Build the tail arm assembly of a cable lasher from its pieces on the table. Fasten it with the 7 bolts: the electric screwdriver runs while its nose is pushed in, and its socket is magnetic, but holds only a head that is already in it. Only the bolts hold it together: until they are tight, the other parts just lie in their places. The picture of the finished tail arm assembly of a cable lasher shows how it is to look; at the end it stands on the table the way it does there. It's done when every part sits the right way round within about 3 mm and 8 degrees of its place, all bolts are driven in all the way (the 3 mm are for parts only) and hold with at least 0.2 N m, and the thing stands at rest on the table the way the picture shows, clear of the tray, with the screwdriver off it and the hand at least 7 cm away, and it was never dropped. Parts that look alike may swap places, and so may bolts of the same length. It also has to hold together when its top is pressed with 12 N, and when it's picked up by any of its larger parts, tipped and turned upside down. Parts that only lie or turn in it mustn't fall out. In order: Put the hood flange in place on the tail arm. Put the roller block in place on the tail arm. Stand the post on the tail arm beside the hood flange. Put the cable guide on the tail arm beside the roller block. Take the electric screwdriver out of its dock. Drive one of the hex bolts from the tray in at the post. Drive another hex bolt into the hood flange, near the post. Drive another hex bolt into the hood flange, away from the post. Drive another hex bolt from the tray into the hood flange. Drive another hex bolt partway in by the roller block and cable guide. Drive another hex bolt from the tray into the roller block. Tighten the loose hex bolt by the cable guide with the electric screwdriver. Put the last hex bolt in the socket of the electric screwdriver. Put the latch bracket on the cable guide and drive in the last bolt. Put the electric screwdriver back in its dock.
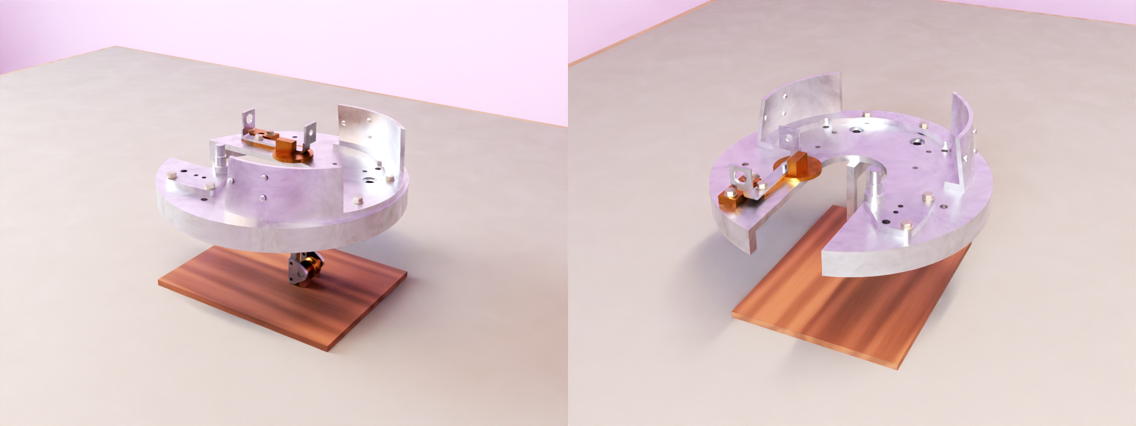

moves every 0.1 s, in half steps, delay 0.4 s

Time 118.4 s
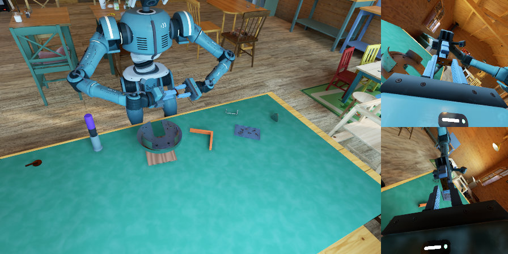C541 R492647488576516563542414471024e381635482 L494646490426480436452449571035e565645591

hold
hold
hold
hold
hold
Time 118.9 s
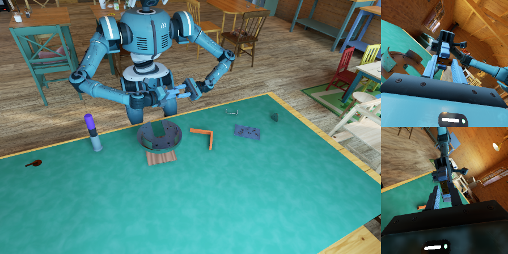C541 R495647490576516563542414471024e383636482 L494646490426480436452449571035e565645591

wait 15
R499500502501500498476
hold
R500500500500500500500
hold
hold
hold
hold
hold
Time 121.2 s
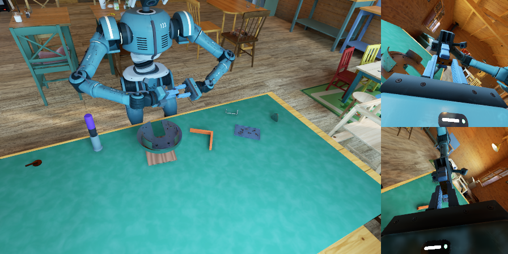C541 R495647490576515563542414471015e383636482 L494646490426480436452449571035e565645591

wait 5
L500500500500500500515
L500500500500500500509
hold
hold
hold
L504502505
L510502510
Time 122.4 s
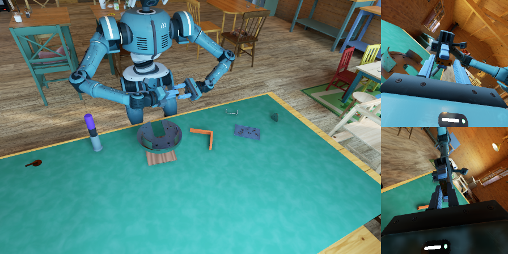C541 R495647490576516563542414471015e383636482 L494646490426480436452449571044e565645591

L519504520
L527508526
L535510535
L540510536
L534508530
L523506520
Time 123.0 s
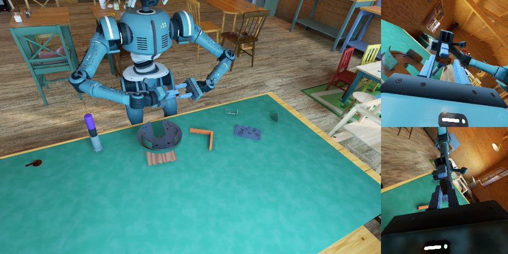C541 R494647490576516563542414471015e383636482 L496647492426480435452449571044e566645593

L510502510
hold
hold
hold
hold
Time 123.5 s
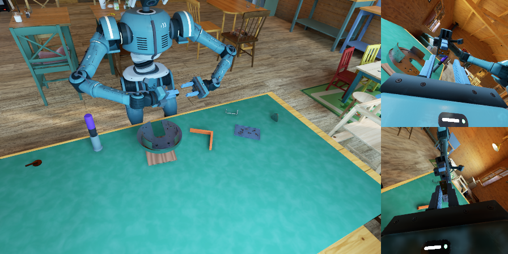C541 R495647490576516563542414471015e383636482 L505649500426480435452449571044e569642603

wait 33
R500500500499500502500 L502500501501500498500
R499506497494500506500 L507502504506500494500
R497514494486500513500 L518502510511500488500
R494528490474498527500 L532504517521502475500
R492536486462498541500 L548506524529502464500
R487542482453498547500e515418476 L565506531535500457500e526396535
